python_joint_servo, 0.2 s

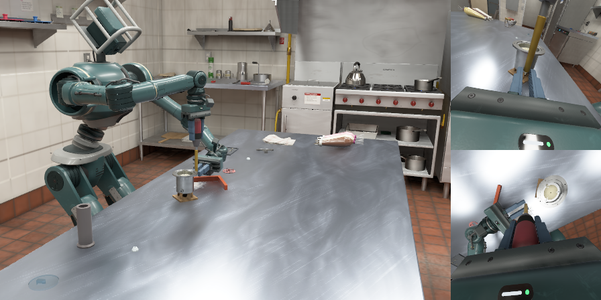R joints 92 27 -83 91 -88 98 -97, 486 -98 213, 1 -1 -100, -34 -94 0, 35. L joints 53 19 -79 65 -27 47 -104, 486 -89 71, -8 -99 -13, -100 8 1, 14. Torso joints 350. Base. Camera 1100 -1589 553, -31 92 -24, 95 32 1
right.servo_j([1.607, 0.479, -1.445, 1.583, -1.539, 1.712, -1.690])
right.gripper.move(0.035)
left.servo_j([0.929, 0.337, -1.375, 1.139, -0.476, 0.822, -1.817])
left.gripper.move(0.014)
torso.move(0.350)
base.move(0.000, 0.000, 0.000)

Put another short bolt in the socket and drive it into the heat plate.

right.servo_j([1.611, 0.478, -1.442, 1.581, -1.535, 1.717, -1.691])
right.gripper.move(0.000)
left.servo_j([0.927, 0.338, -1.376, 1.138, -0.477, 0.822, -1.819])
